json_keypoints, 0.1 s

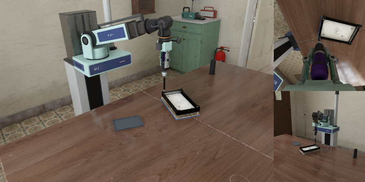R 533 169 227, 0 0 -100, 99 -17 0, 32. Base. Camera 1396 -670 658, -72 53 -44, 61 79 -5
{"arm": {"points": [533.1, 169.1, 346.5, 507.6, 173.7, 226.4, 559.3, 164.9, 226.6]}, "base": [0.0, 0.0, 0.000]}

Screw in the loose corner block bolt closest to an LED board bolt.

{"arm": {"points": [533.2, 169.0, 346.5, 512.4, 172.9, 226.5, 554.4, 165.7, 226.5]}, "base": [0.0, -0.1, 0.000]}
